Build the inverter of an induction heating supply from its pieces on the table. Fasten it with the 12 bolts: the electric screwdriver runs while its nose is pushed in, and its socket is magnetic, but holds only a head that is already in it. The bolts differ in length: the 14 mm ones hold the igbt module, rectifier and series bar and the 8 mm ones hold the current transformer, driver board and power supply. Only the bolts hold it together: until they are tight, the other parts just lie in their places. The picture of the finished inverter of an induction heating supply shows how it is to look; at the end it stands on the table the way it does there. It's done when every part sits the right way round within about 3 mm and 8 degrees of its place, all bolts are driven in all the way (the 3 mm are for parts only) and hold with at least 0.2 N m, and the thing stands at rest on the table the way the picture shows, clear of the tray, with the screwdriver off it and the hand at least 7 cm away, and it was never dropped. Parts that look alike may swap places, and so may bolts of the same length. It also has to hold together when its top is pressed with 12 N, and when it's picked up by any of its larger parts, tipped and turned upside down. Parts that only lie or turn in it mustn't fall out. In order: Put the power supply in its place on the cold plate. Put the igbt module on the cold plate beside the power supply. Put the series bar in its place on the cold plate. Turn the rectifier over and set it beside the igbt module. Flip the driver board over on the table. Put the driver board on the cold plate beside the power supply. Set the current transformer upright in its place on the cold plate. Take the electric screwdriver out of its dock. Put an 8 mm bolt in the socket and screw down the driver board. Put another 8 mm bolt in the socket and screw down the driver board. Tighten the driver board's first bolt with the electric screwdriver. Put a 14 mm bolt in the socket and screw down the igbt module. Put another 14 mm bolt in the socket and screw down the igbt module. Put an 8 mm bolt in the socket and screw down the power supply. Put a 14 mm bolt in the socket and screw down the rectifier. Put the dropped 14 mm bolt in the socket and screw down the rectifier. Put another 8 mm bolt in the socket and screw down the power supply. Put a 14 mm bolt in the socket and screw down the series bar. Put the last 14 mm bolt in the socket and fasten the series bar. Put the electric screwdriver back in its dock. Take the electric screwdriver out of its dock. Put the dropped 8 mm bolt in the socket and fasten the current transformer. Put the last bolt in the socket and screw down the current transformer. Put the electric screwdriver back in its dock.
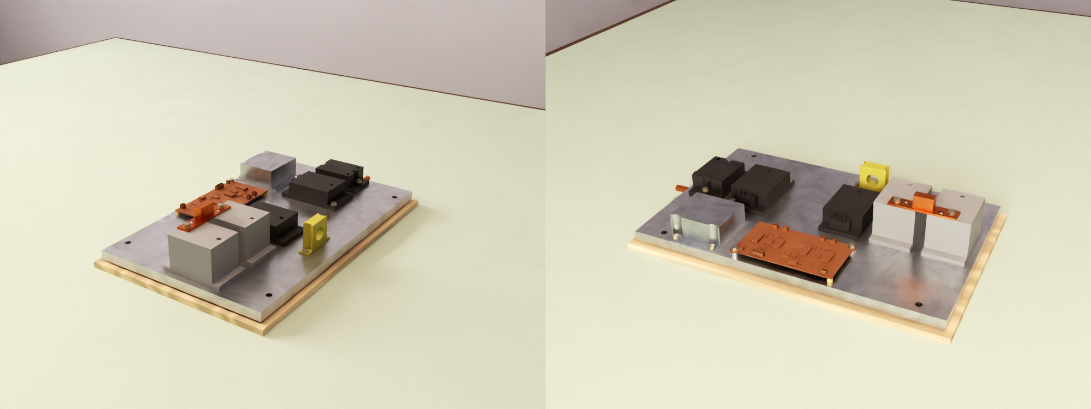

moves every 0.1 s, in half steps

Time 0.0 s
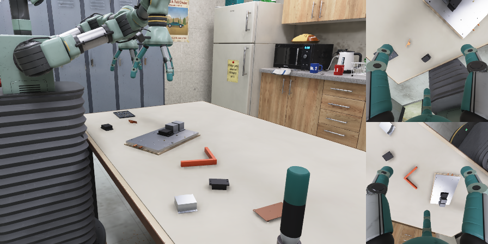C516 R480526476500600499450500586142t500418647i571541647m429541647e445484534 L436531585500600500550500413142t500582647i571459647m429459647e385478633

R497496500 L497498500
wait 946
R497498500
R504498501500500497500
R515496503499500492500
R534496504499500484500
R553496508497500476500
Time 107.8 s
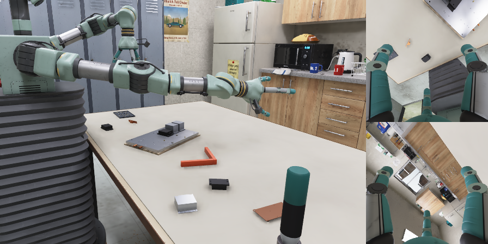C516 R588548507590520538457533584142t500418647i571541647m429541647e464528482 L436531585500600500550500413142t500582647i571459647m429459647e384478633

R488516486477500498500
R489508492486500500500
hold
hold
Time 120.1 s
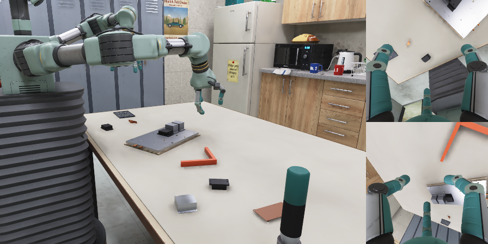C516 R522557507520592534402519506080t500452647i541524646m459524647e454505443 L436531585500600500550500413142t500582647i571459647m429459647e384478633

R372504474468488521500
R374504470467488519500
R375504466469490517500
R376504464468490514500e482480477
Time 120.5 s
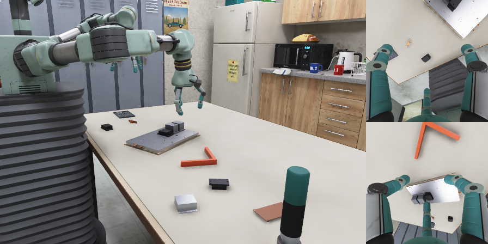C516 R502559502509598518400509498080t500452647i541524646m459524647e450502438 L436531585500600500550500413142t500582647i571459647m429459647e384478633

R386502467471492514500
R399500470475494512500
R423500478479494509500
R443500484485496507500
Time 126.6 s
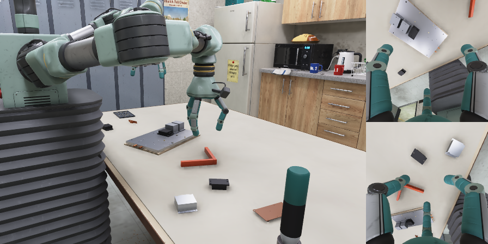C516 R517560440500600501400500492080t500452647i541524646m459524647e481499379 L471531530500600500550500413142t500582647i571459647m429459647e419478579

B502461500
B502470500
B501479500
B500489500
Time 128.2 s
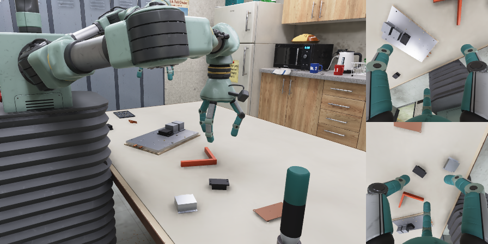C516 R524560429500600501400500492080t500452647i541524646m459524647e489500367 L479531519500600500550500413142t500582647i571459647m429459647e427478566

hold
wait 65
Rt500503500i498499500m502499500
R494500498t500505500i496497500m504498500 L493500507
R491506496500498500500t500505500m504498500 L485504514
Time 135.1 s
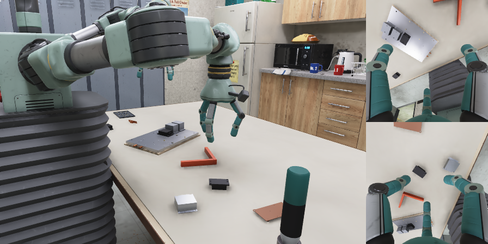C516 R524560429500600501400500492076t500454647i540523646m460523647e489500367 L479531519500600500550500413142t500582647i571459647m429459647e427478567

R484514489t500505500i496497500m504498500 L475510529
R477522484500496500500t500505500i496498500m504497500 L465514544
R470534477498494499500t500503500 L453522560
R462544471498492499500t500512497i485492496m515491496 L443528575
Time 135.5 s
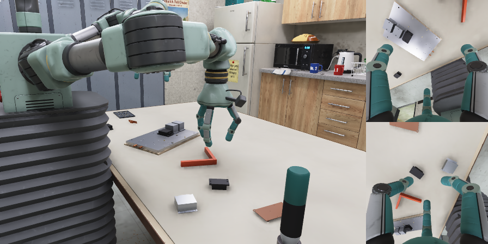C516 R521564426500600501400500490065t500460647i535520646m464520647e487502364 L474533524500600500550500413142t500582647i571459647m429459647e423480572

R455554463498490499500t500521494i475485491m526486491 L432534587
R448562459500488500500t500498501i501501501m499501501 L427536593
R445568457499488502500 L424538598
R447570458499488502500t500488503 L423540600
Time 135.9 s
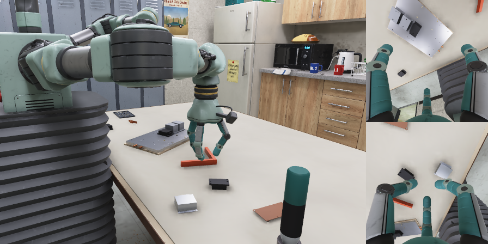C516 R514574420500600500401500484049t500465646i527516645m473516646e483508357 L464539539500600500550500413142t500582647i571459647m429459647e411484585

R450568460498488499500t500496500 L422542601
R456566465498490499500 L422542601
R463564472500492500500 L423542602
R472560478500494500500i501500500 L422540601
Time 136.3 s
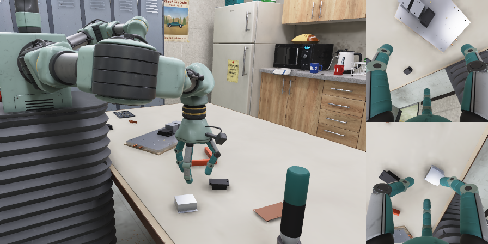C516 R508583415501600499402500479061t500461646i533519647m467519647e478513352 L453545553500600500550500413142t500582647i571459647m429459647e394489595

R482556485 L424538598
R487548491 L426536595
R493538495 L433532585
R497530498 L441526573
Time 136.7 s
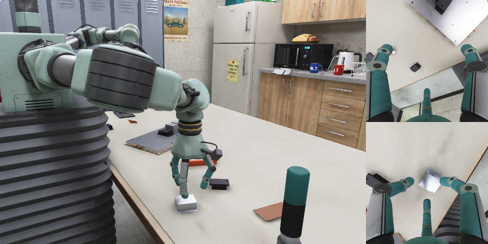C516 R505593412500600499403500477061t500461646i534519647m467519647e477515351 L442551568500600500550500413142t500582647i571459647m429459647e377495602

R498522499 L457520555
R498516499 L468514539
L481508523
R498504499
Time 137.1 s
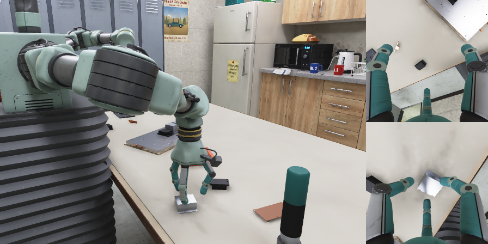C516 R505597412500600499403500477061t500461646i534519647m467519647e477516351 L435555577500600500550500413142t500582647i571459647m429459647e369497603

R497500500
hold
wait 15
R498498499
R498502499
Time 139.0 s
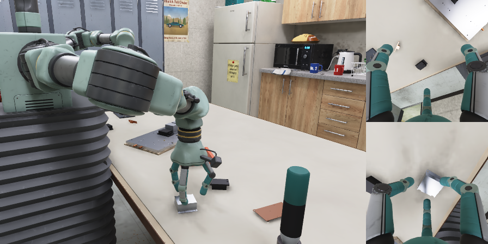C516 R505597412500600499403500477061t500461646i534519647m467519647e477516352 L434555578500600500550500413142t500582647i571459647m429459647e369497603

R498508499
R498516499
R498520499
R498522499502500501500
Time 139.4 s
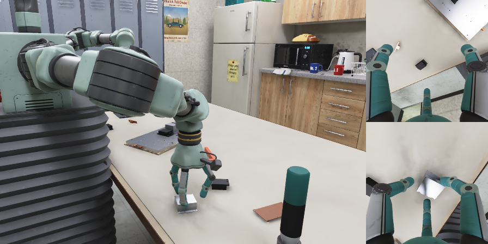C516 R505599412500600499403500477061t500461646i534519647m467519647e478516352 L434555578500600500550500413142t500582647i571459647m429459647e369497603

R498520499
R498516499
hold
hold
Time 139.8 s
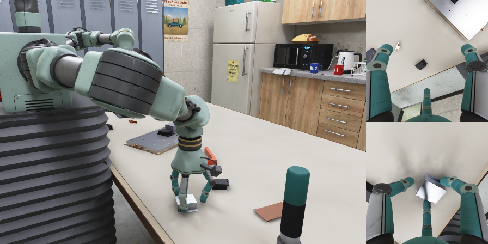C516 R505602412500600500403500477061t500461646i534519647m467519647e478517352 L434555578500600500550500413142t500582647i571459647m429459647e369497603

hold
R497498500i499500500m501499500
Rt500505500i496498500m505497500
hold
Rt500505500i496497500m505497500
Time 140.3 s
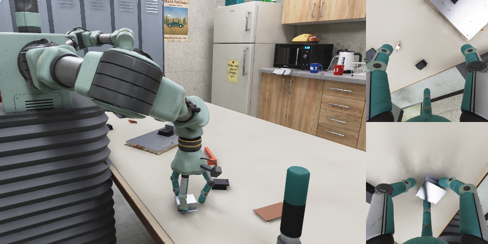C516 R505603412500600500403500477053t500466646i530518647m471517647e478517352 L434555578500600500550500413142t500582647i571459647m429459647e369497603

Rt500504500i496497500m505497500
Rt500504500i496498500m505497499
Rt500504500i499500500m501500499
Rt500504500
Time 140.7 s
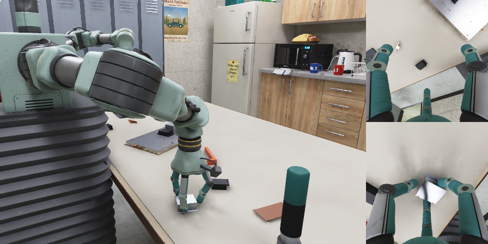C516 R505603412500600500403500477047t500470646i529516647m472516647e478517352 L434555578500600500550500413142t500582647i571459647m429459647e369497603

Rt500504500
Rt500504501
Rt500504500m501500500
Rt500505500
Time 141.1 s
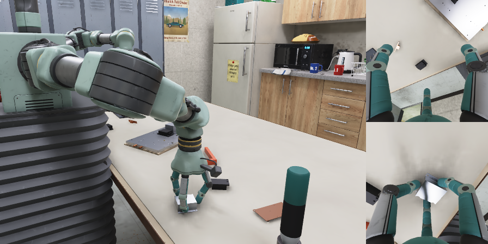C516 R505603412500600500403500477045t500475647i529517647m472516647e478517352 L434555578500600500550500413142t500582647i571459647m429459647e369497603

Rt500506500
Rt500505500m501500500
Rt500504498i492496498m507496498
Rt500510495i483490494m516490494
Rt500517491i476486489m524486489
Rt500517491i476487489
Rm523489489
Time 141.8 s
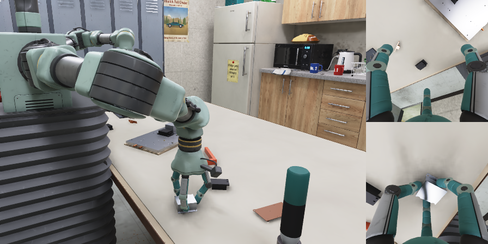C516 R505603412500600500403500477038t500479646i527515646m474514646e478517352 L434555578500600500550500413142t500582647i571459647m429459647e369497603

hold
Rt500516492
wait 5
Ri476489489
hold
Rm523489489
hold
hold
hold
hold
Rm524490489
hold
hold
hold
R497494500
R497488500
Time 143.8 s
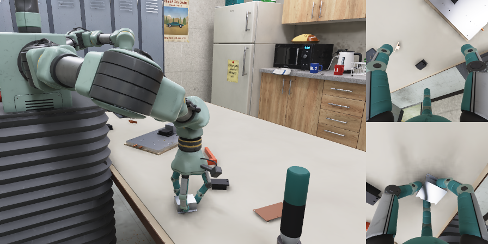C516 R505603412500600500403500477038t500480646i527515646m474514646e478517353 L434555578500600500550500413142t500582647i571459647m429459647e369497603

R497478500
R499466502t500515493
R498454506501494498500
R495446514501486498500
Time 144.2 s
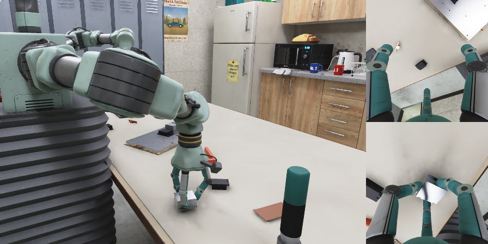C516 R505600412500600500403500477038t500480645i527515646m474515646e477516352 L434555578500600500550500413142t500582647i571459647m429459647e369497603

R492446526500472500500
R488450541500458500500
R483460556500440500500
R479470571500426500500 L497498500
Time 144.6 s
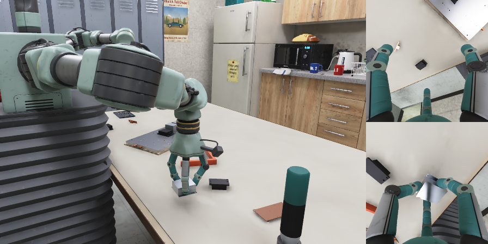C516 R504592418500600501409501458038t500480645i527515646m474515646e479514354 L434555578500600500550500413142t500582647i571459647m429459647e369497603

R477478582500414500500i475489489
R477484589500406500500e565474578
R474486592500404500500
R473488594500402500500
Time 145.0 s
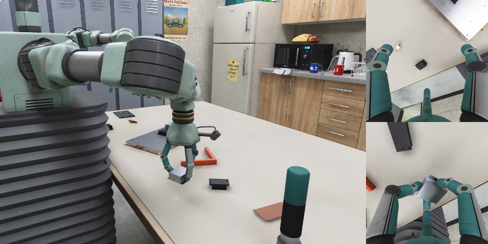C516 R500590431500600500440500420038t500480645i527515646m474515646e489511364 L434555578500600500550500413142t500582647i571459647m429459647e369497603

R472488593500402500500
R472488593500402500500i475490489
R473486594500402500500e549472600
R474486592503402500500
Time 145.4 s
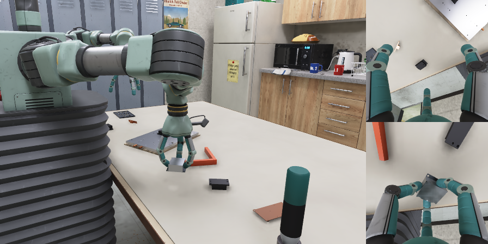C516 R497589444500600500483500401038t500480645i527515646m474515646e498507379 L434555578500600500550500413142t500582647i571459647m429459647e369497603

R474488592502402501500
R474486589500402500500
R473488591500402500500
R474488592501402498500e526470613
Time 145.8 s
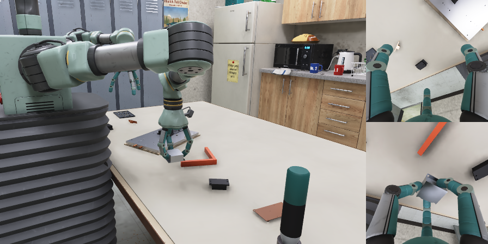C516 R493588459500600500537500407038t500480645i527516646m474515646e503503395 L434555578500600500550500413142t500582647i571459647m429459647e368498603

R474488592500402500500m525490489
R474486592501402498500
R474488589500402500500
R473488591502400501500t500514494
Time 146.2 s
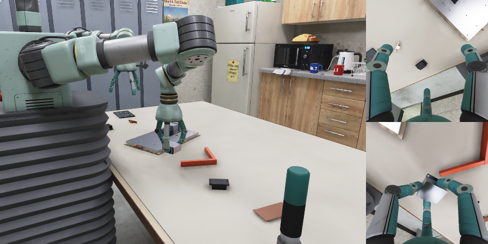C516 R489586475500600500583500445038t500480645i527516646m474515646e506499413 L434555578500600500550500413142t500582647i571459647m429459647e368497603

R473488591502400501500
R473488591501400498500
R473488591501402498500
R476486590501402498500
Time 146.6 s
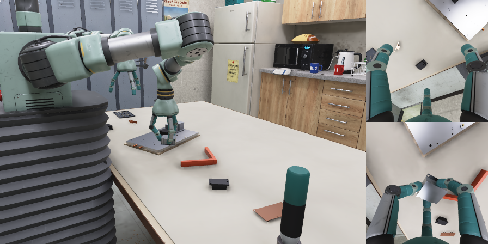C516 R485585490500600501600500496038t500481645i527516646m474515646e505496429 L434555578500600500550500413142t500582647i571459647m429459647e368497603

R474486592500402500500
R476486590501402498500
R475490588501404498500
R475494580501412498500
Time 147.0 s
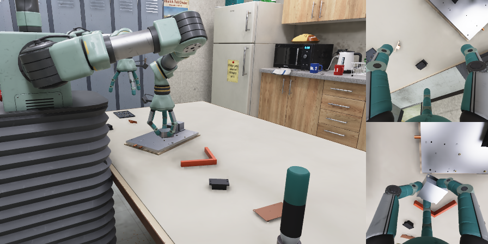C516 R481584505500600501588499548038t500481645i527516646m474515646e502494445 L434555578500600500550500413142t500582647i571459647m429459647e368497603

R479504568501424498500
R484514555500438500500m525491488
R490526539500454500500i475490488
R494536523500470500500t500513494
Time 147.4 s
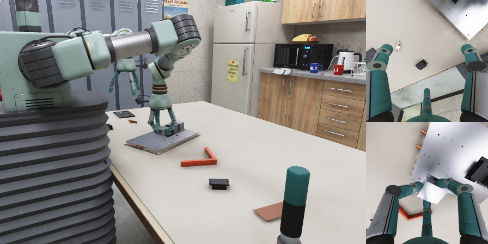C516 R478586515500600500564500577038t500481645i527516646m474515646e498495455 L434555578500600500550500413142t500582647i571459647m429459647e368497603

R496542512i474490488
R498542503
R498534499503498500500m526490488
R498524496
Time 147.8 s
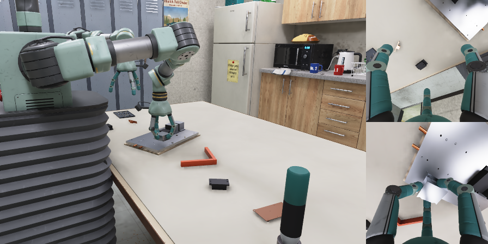C516 R478593517500600500559500581038t500481645i527516646m474515646e498500458 L434555578500600500550500413142t500582647i571459647m429459647e368497603

R498512496
Rt500512494
hold
hold
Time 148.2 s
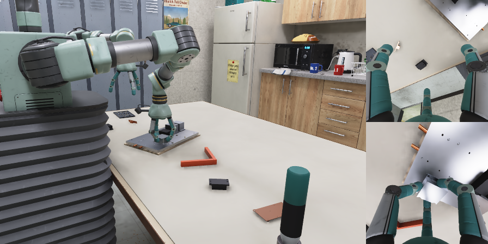C516 R478595517500600501558499581038t500481645i527516646m474515646e498502458 L434555578500600500550500413142t500582647i571459647m429459647e368497603

R498496499
hold
hold
hold
Ri473490488
hold
hold
Rt500511495i474490488
Rm526491488
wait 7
Ri473491488
hold
hold
Rt500510495i474491488
hold
R498496496
R499500494500500497500
R499502494501500496500
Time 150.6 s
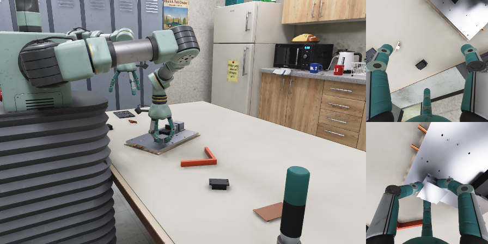C516 R478596517500600501558499581038t500481645i527516646m474515646e498502458 L434555578500600500550500413142t500582647i571459647m429459647e368497603

R500506493502500494500t500510496
R499506492503500495500
R500506493503500495500
hold
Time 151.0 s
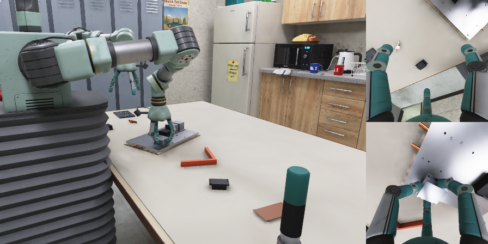C516 R478597516503600502558497581038t500481645i527516646m474515646e498502458 L434555578500600500550500413142t500582647i571459647m429459647e368497603

hold
hold
R498496496
hold
Rm527492488
hold
hold
hold
hold
hold
Rt500509496
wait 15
R498496499
R498498499
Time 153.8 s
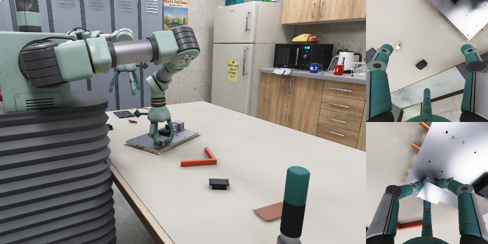C516 R478598516504600502558496581038t500481645i527516646m474515646e498502458 L434555578500600500550500413142t500582647i571459647m429459647e368497603

Ri473492488m527492487
R500500497t500508496
R500500497
R500500497
